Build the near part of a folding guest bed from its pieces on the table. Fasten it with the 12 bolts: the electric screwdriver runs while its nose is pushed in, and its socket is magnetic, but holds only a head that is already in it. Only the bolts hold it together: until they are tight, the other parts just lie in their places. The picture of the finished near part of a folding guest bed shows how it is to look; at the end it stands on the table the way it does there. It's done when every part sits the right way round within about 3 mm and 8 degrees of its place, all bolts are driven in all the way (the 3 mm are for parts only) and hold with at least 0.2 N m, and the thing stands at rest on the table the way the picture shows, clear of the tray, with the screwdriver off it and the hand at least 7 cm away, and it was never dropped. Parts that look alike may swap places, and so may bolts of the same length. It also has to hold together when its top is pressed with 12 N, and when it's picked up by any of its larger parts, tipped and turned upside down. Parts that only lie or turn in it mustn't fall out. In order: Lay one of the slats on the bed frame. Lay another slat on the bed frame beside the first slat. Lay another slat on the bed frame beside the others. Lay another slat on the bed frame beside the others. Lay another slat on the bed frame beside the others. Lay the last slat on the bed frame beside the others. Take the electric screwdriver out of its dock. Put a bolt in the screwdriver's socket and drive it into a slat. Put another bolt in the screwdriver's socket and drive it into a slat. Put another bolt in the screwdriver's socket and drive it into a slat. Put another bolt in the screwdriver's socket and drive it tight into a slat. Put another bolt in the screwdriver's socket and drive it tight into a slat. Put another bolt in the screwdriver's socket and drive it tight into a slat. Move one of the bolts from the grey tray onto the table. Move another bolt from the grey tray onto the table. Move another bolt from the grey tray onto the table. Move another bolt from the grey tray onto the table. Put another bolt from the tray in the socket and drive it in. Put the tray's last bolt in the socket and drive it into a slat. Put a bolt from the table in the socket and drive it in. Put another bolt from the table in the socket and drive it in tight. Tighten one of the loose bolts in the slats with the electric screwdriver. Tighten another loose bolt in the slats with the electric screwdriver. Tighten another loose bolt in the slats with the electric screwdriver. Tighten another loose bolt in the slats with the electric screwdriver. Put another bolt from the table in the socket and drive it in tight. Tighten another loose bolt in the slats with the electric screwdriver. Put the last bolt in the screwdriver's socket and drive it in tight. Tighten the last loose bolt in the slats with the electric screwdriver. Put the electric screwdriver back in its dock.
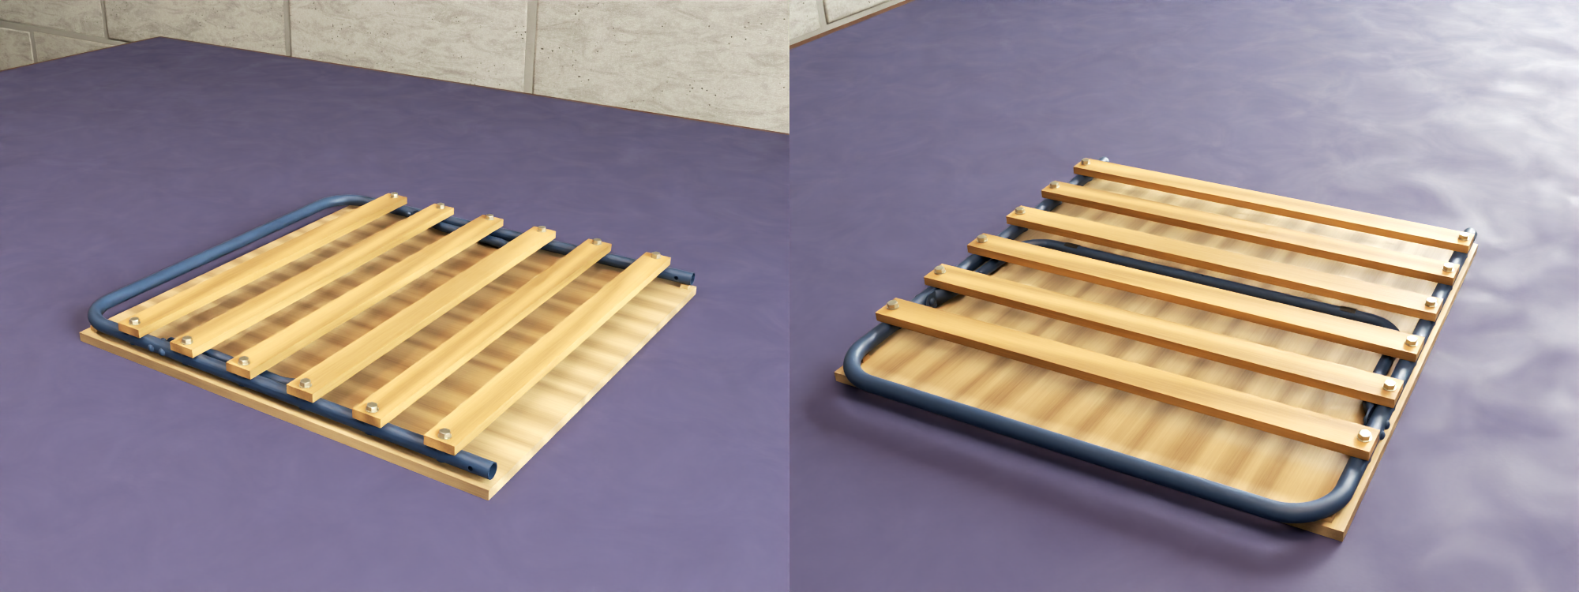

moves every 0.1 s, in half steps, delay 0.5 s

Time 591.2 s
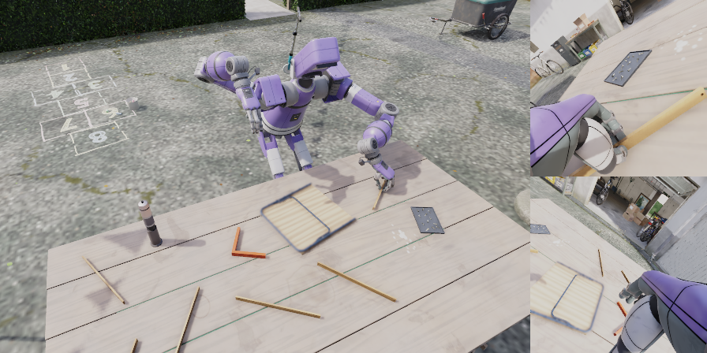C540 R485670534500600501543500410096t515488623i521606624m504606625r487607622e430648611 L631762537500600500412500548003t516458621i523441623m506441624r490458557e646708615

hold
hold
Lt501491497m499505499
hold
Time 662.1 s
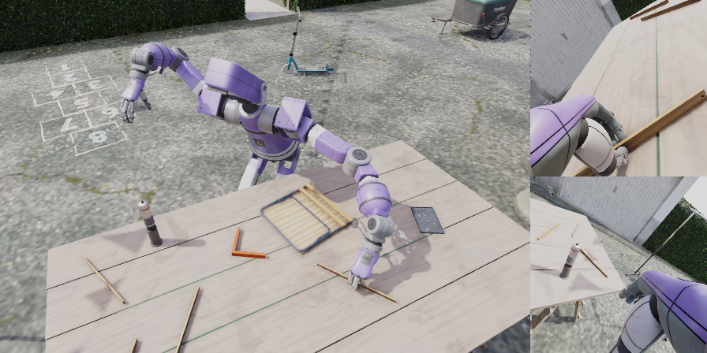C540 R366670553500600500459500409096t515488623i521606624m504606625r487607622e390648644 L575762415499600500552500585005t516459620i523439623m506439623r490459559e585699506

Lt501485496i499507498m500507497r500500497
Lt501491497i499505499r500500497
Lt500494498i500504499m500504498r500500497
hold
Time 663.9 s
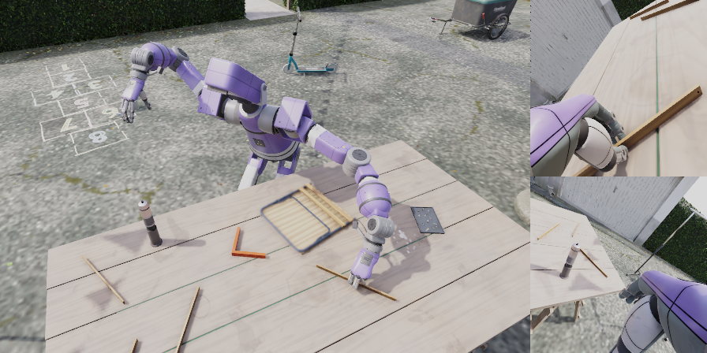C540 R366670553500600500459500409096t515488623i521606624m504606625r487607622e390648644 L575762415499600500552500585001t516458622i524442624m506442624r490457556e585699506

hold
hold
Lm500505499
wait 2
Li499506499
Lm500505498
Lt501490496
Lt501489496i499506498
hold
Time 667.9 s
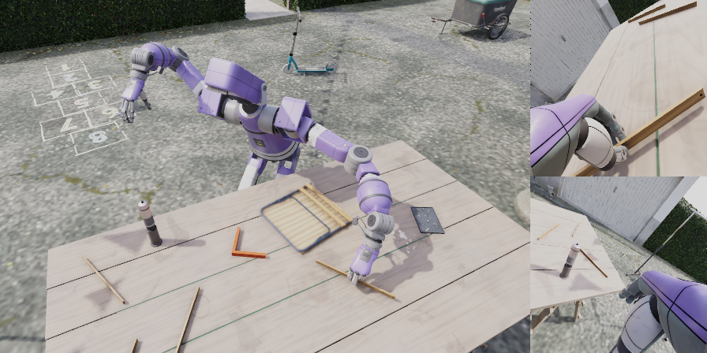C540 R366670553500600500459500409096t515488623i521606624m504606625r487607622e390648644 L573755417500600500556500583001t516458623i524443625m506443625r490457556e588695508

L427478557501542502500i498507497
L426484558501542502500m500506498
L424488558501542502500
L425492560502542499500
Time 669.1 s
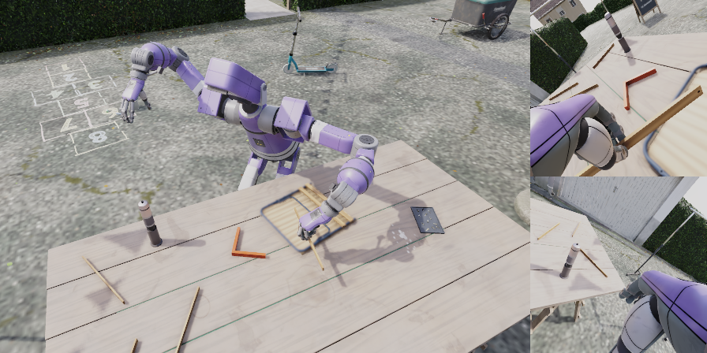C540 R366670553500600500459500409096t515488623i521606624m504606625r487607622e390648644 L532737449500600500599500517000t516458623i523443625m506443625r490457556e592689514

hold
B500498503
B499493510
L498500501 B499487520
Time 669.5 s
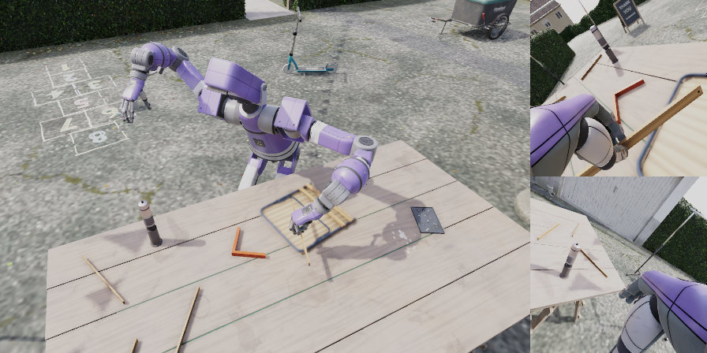C540 R366670553500600500459500409096t515488623i521606624m504606625r487607622e390648644 L529737452500600501599500510000t516458623i523443625m506443625r490457556e592690513

B499482528
B499476537
B498472542
Li500506498 B498469548
B498466552
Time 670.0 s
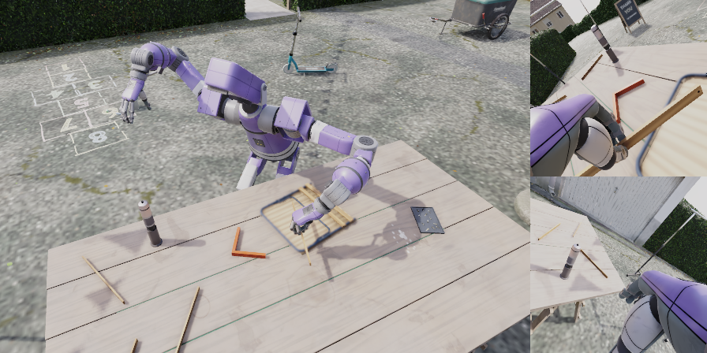C540 R366670551500600500460500408096t515488623i521606624m504606625r487607622e386648642 L530737453500600501599500512000t516458623i523443625m506443625r490457556e592690517

Lt501488495 B498464555
B498463558
B499463558
B499464556
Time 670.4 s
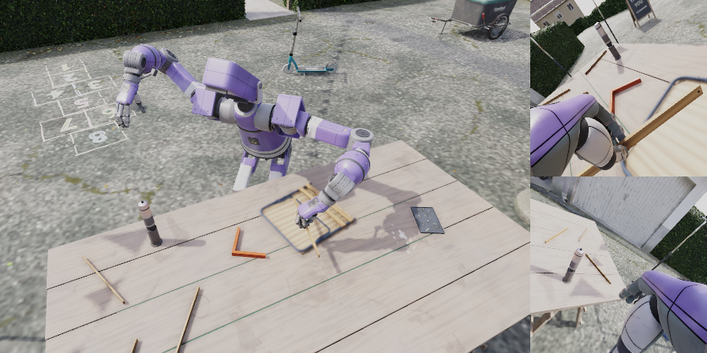C540 R362670542500600500471501404096t515488623i521606624m504606625r487607622e371648634 L536737463500600501597500523000t516458623i523443625m506443625r490457556e590690535

B499466552
B498469548
B498473543
B498477536
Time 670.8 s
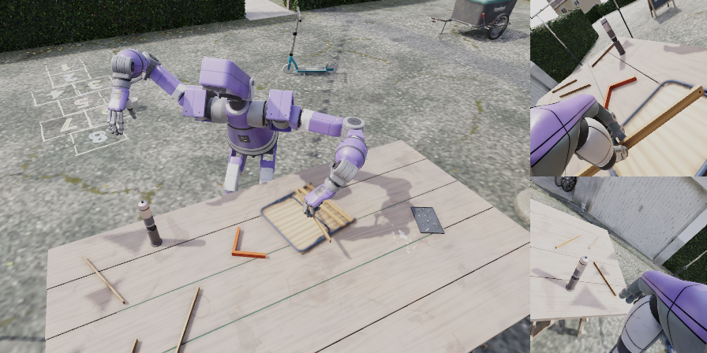C540 R359670529500600501487501401096t515488623i521606624m504606625r487607622e353648620 L544737479500600500592500539000t516458623i524443625m506443625r490457556e585690559

B499482528
B499488519
Lt502488495 B500494510
hold
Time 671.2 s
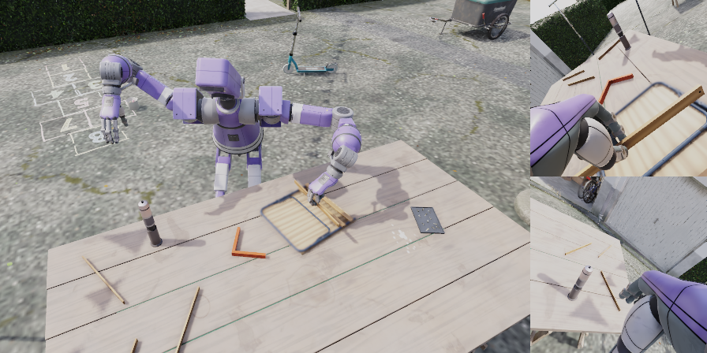C540 R358670515500600501502501400096t515488623i521606624m504606625r487607622e339648606 L548737495500600500585500552000t516458623i524443625m506443625r490457556e578690579

hold
hold
hold
hold
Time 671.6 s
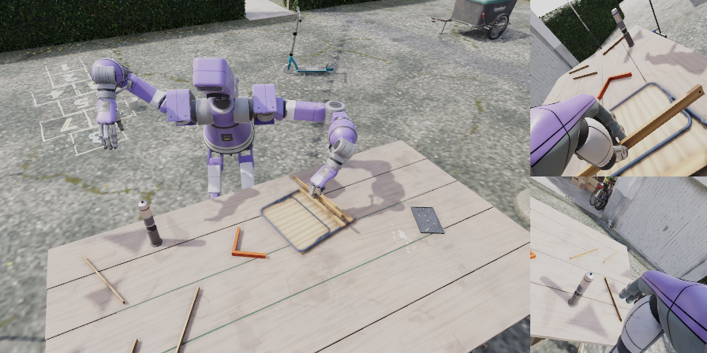C540 R358670509500600501510501400096t515488623i521606624m504606625r487607622e333648599 L549737502500600500581500558000t516458623i524443625m506443625r490457556e574690587

hold
hold
hold
Lt501488495
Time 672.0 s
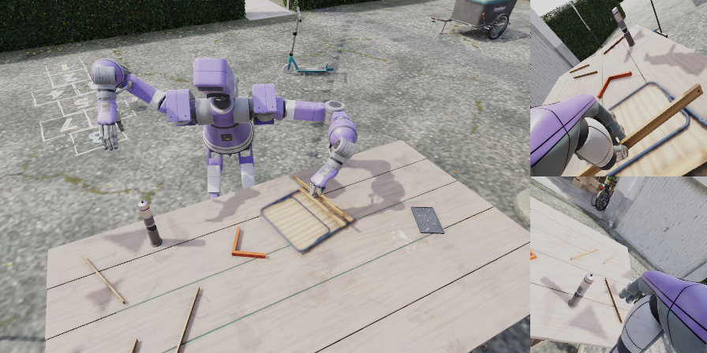C540 R359670509500600500510500400096t515488623i521606624m504606625r487607622e333648599 L549737502500600501581500559000t517458623i524442625m506443625r490457556e574690587

Lm499506497
hold
hold
hold
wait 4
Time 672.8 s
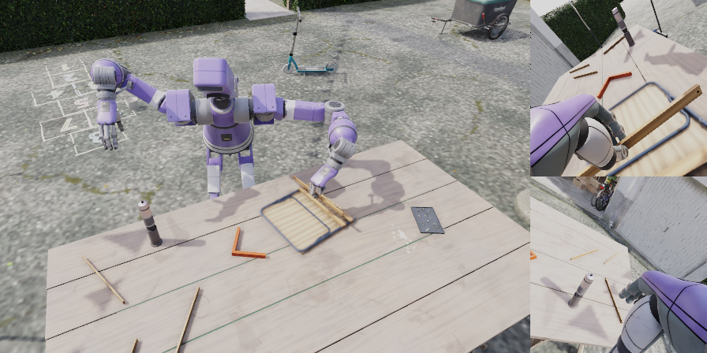C540 R359670509500600500510500400096t515488623i521606624m504606625r487607622e333648599 L549737502500600501581500559000t517458623i524442625m506443625r490457556e574690587

Li498507497
hold
hold
Li499507498
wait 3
Lt501488495
hold
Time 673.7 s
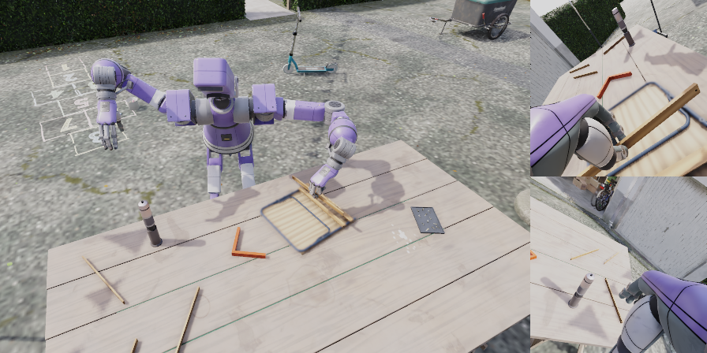C540 R359670509500600500510500400096t515488623i521606624m504606625r487607622e333648599 L549737502500600501581500559000t516458623i523442625m506443625r490457556e574690587

hold
hold
Lt500488495
hold
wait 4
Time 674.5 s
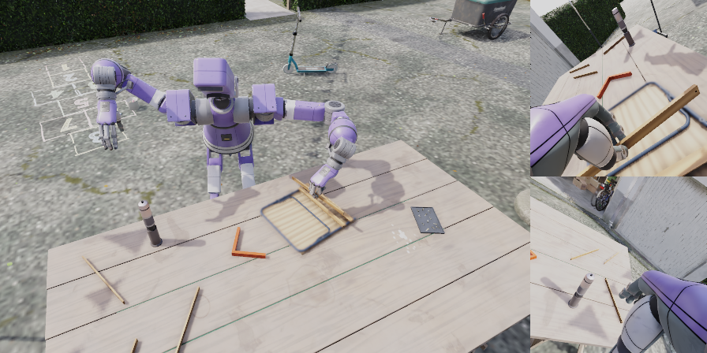C540 R359670509500600500510500400096t515488623i521606624m504606625r487607622e333648599 L549737502500600501581500559000t516458623i523442625m506443625r490457556e574690587

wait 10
L500508500
L501522502497502504500
L503538501496506506500
L503548501494506507500
L503554501494506507500
L503552501494506507500
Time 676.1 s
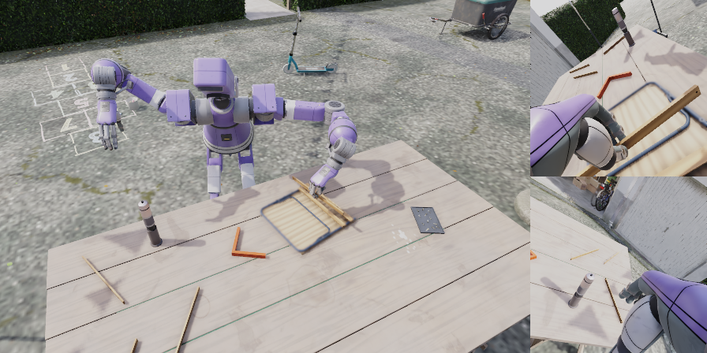C540 R359670509500600500510500400096t515488623i521606624m504606625r487607622e333648599 L549738502500600500581500559000t516458623i523442625m506443625r490457556e574690587

L503544501495504504500
L501534502497502504500
L500522500499502503500
L500510500
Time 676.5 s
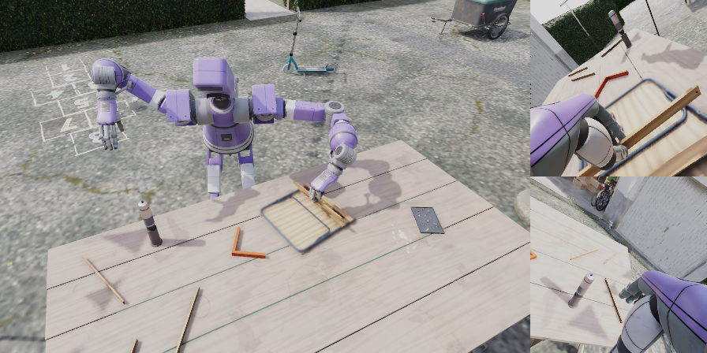C540 R359670509500600500510500400096t515488623i521606624m504606625r487607622e333648599 L550747503495600497583506555000t516458623i523442625m506443625r490457556e574692587

hold
hold
hold
hold
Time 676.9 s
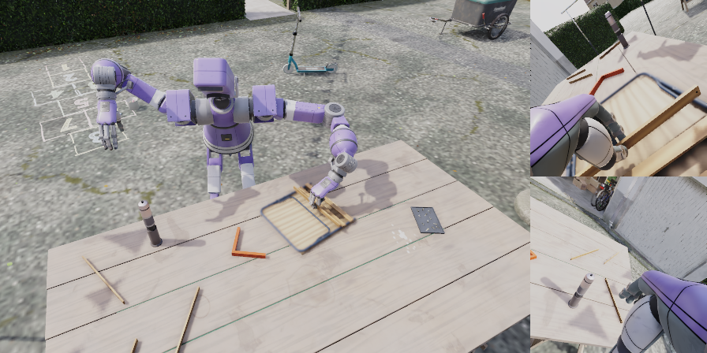C540 R359670509500600500510500400096t515488623i521606624m504606625r487607622e333648599 L550754503491600495584510553000t516458623i523442625m506443625r490457556e573694587

L500502500
L500506500499500498500
L500508500
L500506500
L500506500
L500506500
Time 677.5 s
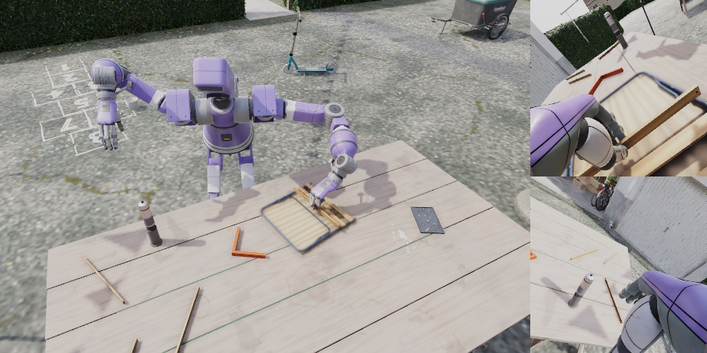C540 R359670509500600500510500400096t515488623i521606624m504606625r487607622e333648599 L550755503491600495584510553000t516458623i523442625m506443625r490457556e573694587

L500506500
L500506500
L498506501
L500500500
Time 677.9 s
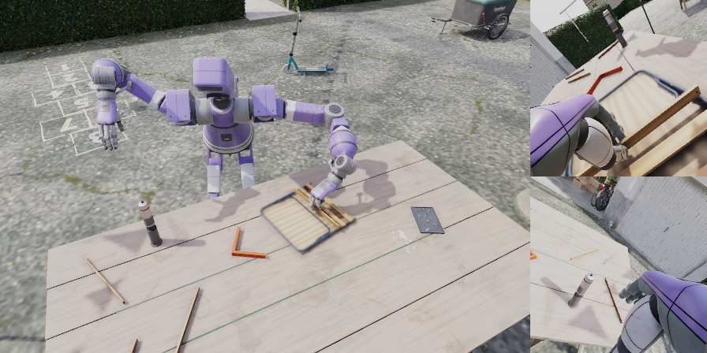C540 R359670509500600500510500400096t515488623i521606624m504606625r487607622e333648599 L550756503492600495584509553000t516458623i523442625m506443625r490457556e573694586

hold
hold
hold
hold
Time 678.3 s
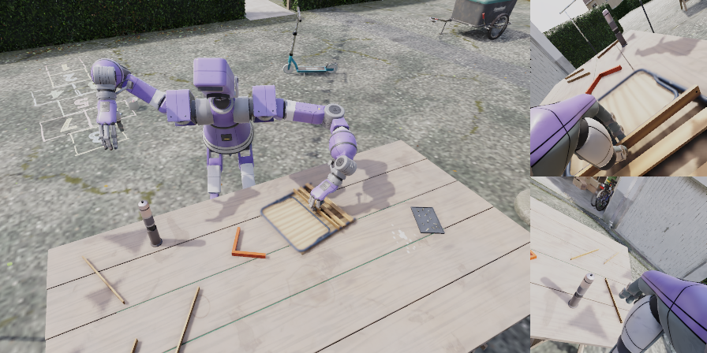C540 R359670509500600500510500400096t515488623i521606624m504606625r487607622e333648599 L550757503492600495584510553000t516458623i523442625m506443625r490457556e573695586

hold
Lm500505498
hold
hold
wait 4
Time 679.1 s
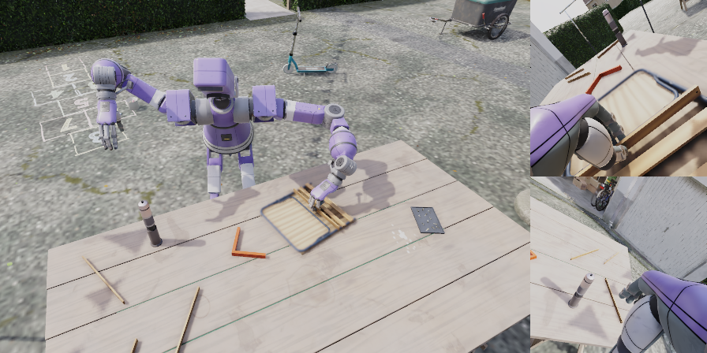C540 R359670509500600500510500400096t515488623i521606624m504606625r487607622e333648599 L550757503492600495584509553000t516458623i523442625m506443625r490457556e573695586

hold
hold
hold
hold
hold
Li499508497
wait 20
L498498501
L498496501
L500494500
L499496503
hold
L499502503
L500504500
L500504500
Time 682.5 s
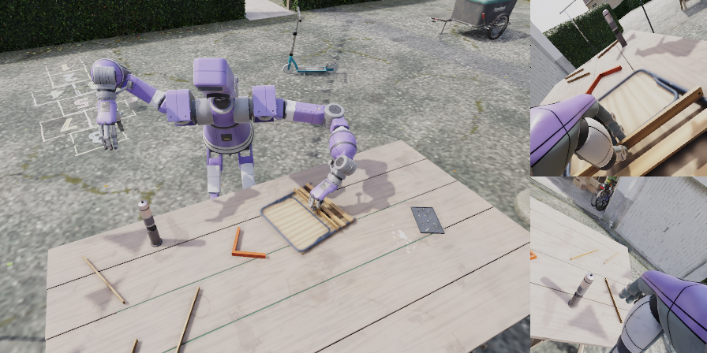C540 R359670509500600500510500400096t515488623i521606624m504606625r487607622e333648599 L550757503492600495584509553000t516458623i523443625m506443625r490457556e573694587

Lt501494498i499504499m500503499
Lt499500500i500501500m500501500
Lt500501500i500499500m500499500
Lt500501500i500498500m500498500
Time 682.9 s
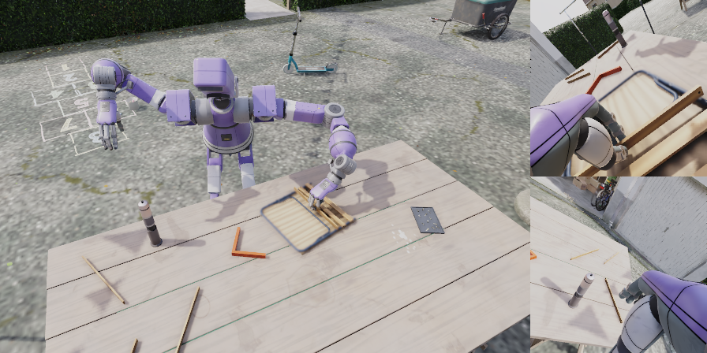C540 R359670509500600500510500400096t515488623i521606624m504606625r487607622e333648599 L549757503492600495584509553000t516458623i523443625m506443625r490457556e573694587

Lt500501500i500497500m500497500
Lt500502500i500497500m500497500
Lt500506500i500496500m500496500r500501504
Lt500507501i500498500r500502506
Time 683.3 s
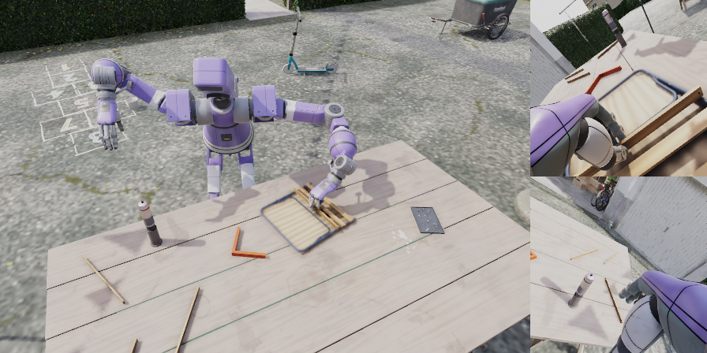C540 R359670509500600500510500400096t515488623i521606624m504606625r487607622e333648599 L549757503492600495584509553002t516460623i523442625m506443626r490457556e573694587

Lt499506501r500503507
Lt499504501r500501505
L499498498r500500504
L496492497
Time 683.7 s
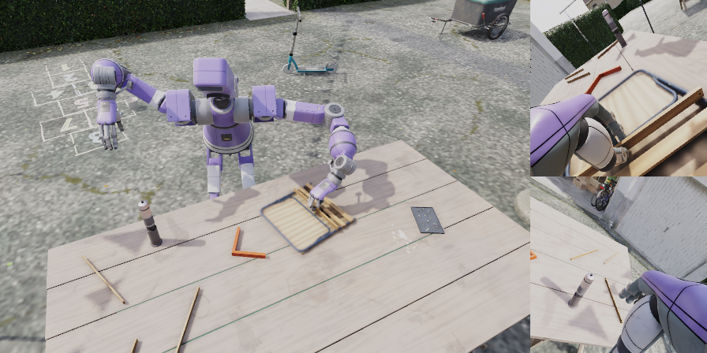C540 R359670509500600500510500400096t515488623i521606624m504606625r487607622e333648599 L549757503492600495584509553008t516462623i523439625m506439626r490457556e573694587

L496490495t500501500
L496492495r500500501
L494496496
L492498497
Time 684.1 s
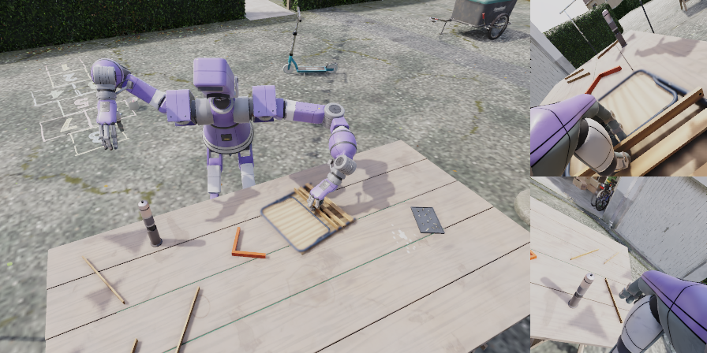C540 R359670509500600500510500400096t515488623i521606624m504606625r487607622e333648599 L549757503492600495584509553016t515468624i523437625m506437626r490460564e573694587

L491500495
L493500494
L493500494
L493500494
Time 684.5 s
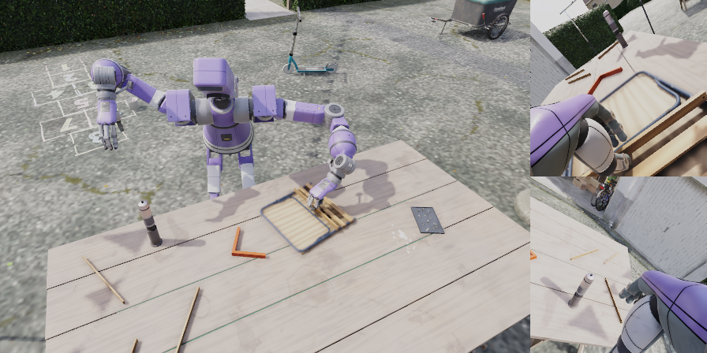C540 R359670509500600500510500400096t515488623i521606624m504606625r487607622e333648599 L549755502492600495584509553018t515469624i523437625m506437626r490460566e573694586

L494498496
L494498496
L496490497t500503500i500497500m500497500
L496478497
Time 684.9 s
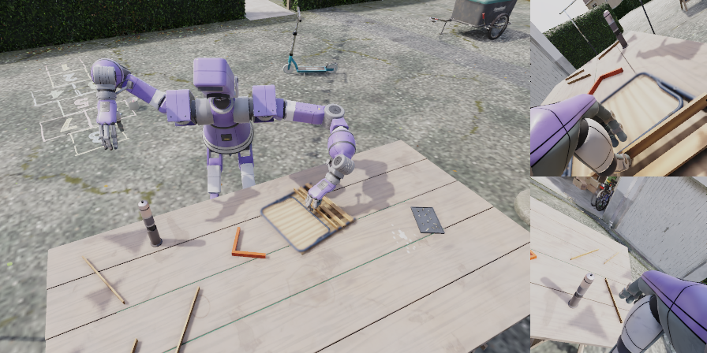C540 R359670509500600500510500400096t515488623i521606624m504606625r487607622e333648599 L547755501492600495584509553018t515470624i523437625m506437626r490460566e573695586

L499474498
hold
L500496500
hold
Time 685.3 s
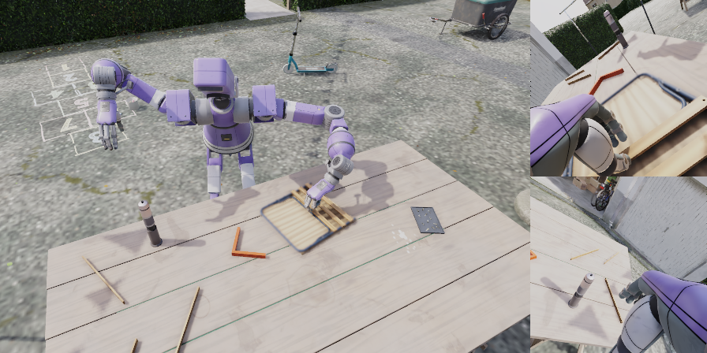C540 R359670509500600500510500400096t515488623i521606624m504606625r487607622e333648599 L546755500492600495585509553018t515470624i523437625m506437626r490460566e573695585

hold
hold
hold
hold
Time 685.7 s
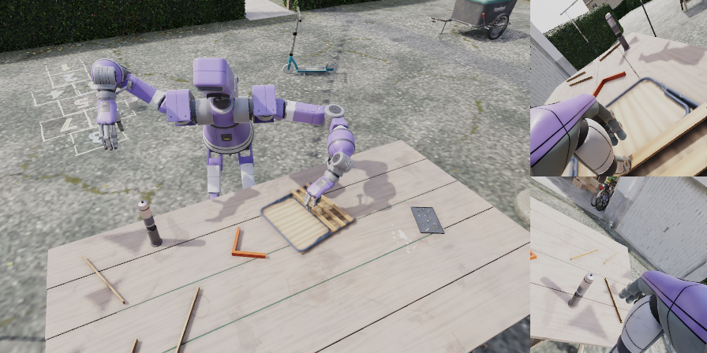C540 R359670509500600500510500400096t515488623i521606624m504606625r487607622e333648599 L545751500492600495585509553024t515473624i523434625m506434626r490460566e573695585

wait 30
L498490496500496500500
L494470487501488502500
L491454476501478502500t500501500i500499500m500499500
L485450465503464501500
L480454454505452502500t500502500i500498500m500498500
L477462447505444502500
L474476446504442505500i500498500
L472482442503438505500
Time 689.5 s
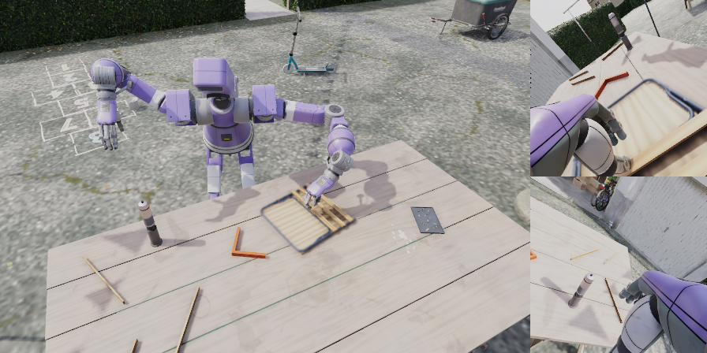C540 R359670509500600500510500400096t515488623i521606624m504606625r487607622e333648599 L545747498492600495581510558024t515473624i523434625m506434626r490460566e573694585

L474490441504438505500t500501500m500499500
L473494440504436505500
L474500441503438505500t500502500i500499500m500498500e481520442
L474502441501436506500
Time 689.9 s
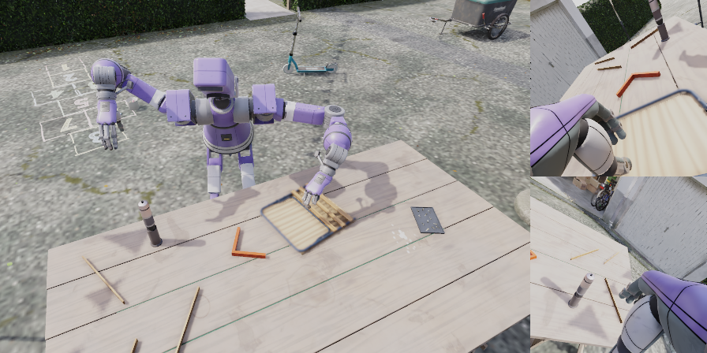C540 R359670509500600500510500400096t515488623i521606624m504606625r487607622e333648599 L541738489493600496556508583027t514474624i523432625m506432626r490460566e573695581

L475504443500436504500t501502500i500498500
L475506443502438504500
L475508443501438506500m500499500
L475508443501438506500t500501500
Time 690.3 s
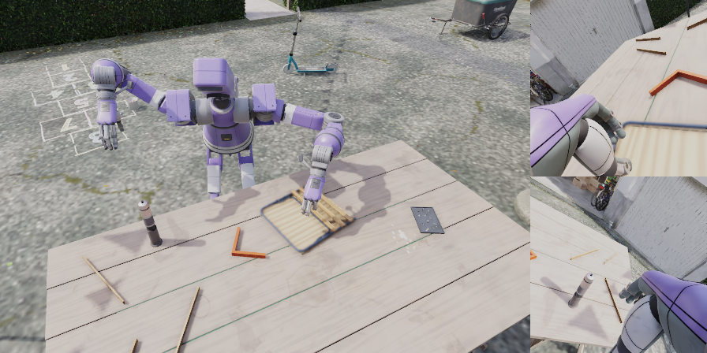C540 R359670509500600500510500400096t515488623i521606624m504606625r487607622e333648599 L535736476491599495514506599029t514475624i523431625m506431626r490460566e570700570

L474510441500436504500t500502500i500499500m500498500e440516416
L473510444500438504500
L472512442498436505500i500498500
L473512444497438504500t500501500
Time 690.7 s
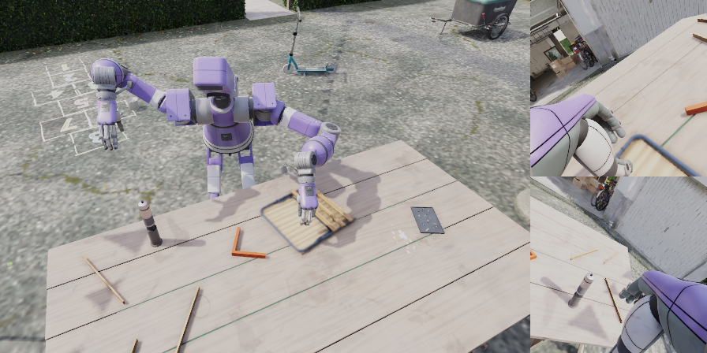C540 R359670509500600500510500400096t515488623i521606624m504606625r487607622e333647599 L530736464490599491469505595033t515477624i523429625m506430626r490460566e562705555

L473514444497438504500m500499500
L474514446497440504500
L474514450496444502500
L478512459496454502500
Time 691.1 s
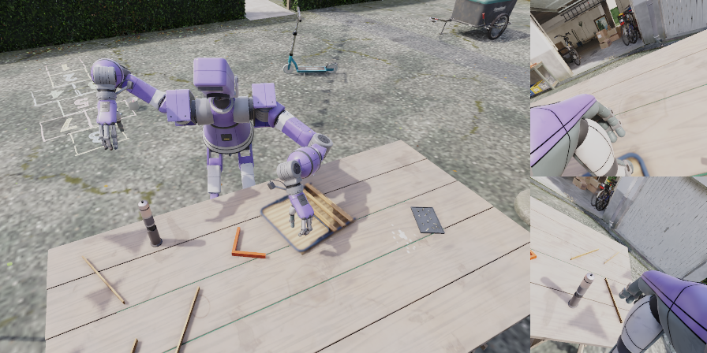C540 R359670509500600500510500400096t515488623i521606624m504606625r487607622e333648599 L524738451489598486430503571036t515479624i523428625m506428626r490460566e548708538

L487508473498468501500
L494504487500484500500
hold
hold
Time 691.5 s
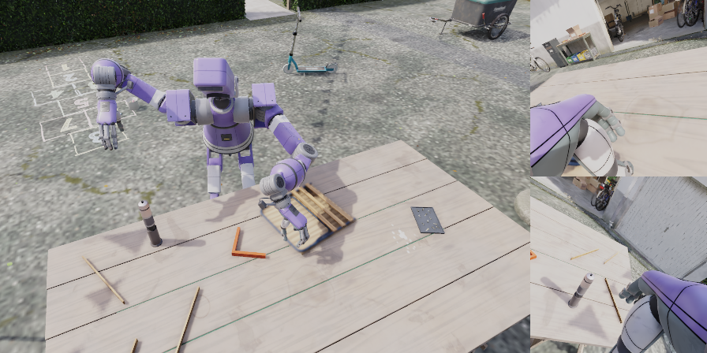C540 R359670509500600500510500400096t515488623i521606624m504606625r487607622e333648599 L519740439494598480406501534037t515479624i523427625m506427626r490460566e527707524

hold
hold
B501499500
B503496500
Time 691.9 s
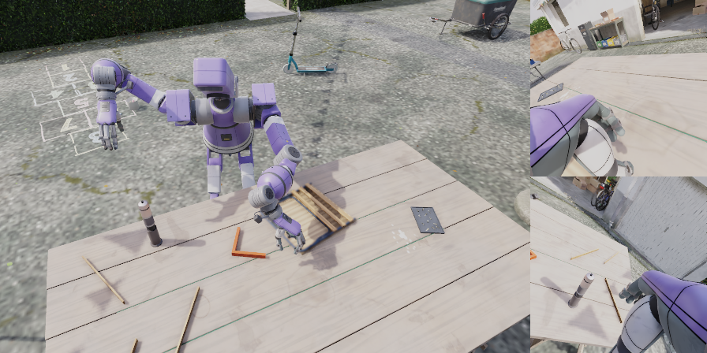C540 R359670509500600500510500400096t515488623i521606624m504606625r487607622e333648599 L517741434497597478401501515038t515479624i523427625m506427626r490460566e518705519

B505492500
B507487500
B509483500
B512481500
B514478500
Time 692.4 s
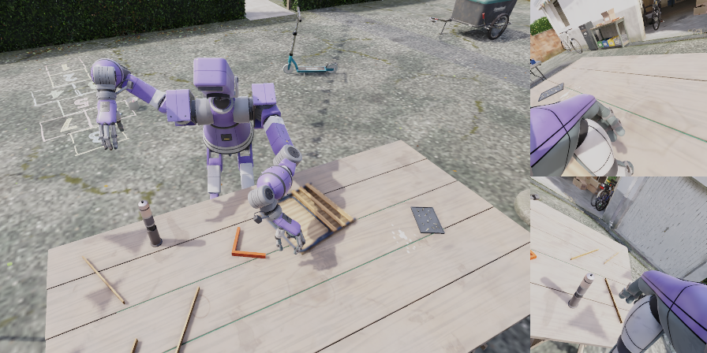C540 R358670508500600500510500400096t515488623i521606624m504606625r487607622e333648598 L516741434497597478401501515038t515479624i523427625m506427626r490460566e518705519

B515475499
B517472499
B519469500
B520466500
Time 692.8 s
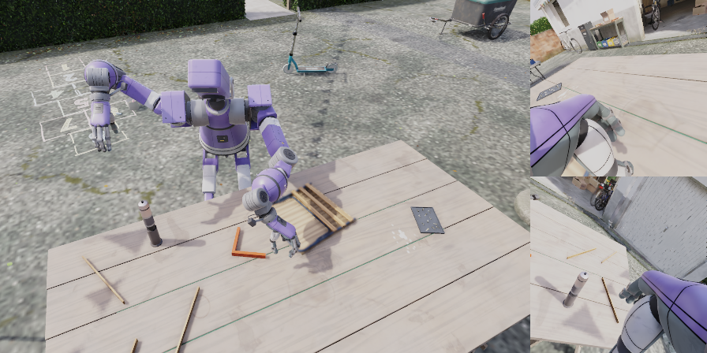C540 R352670504500600500510500400096t515488623i521606624m504606625r487607622e327648594 L510741429497597478401501515038t515479624i523427625m506427626r490460566e512705515

B521464500
B522463499
B523462500
B524461500
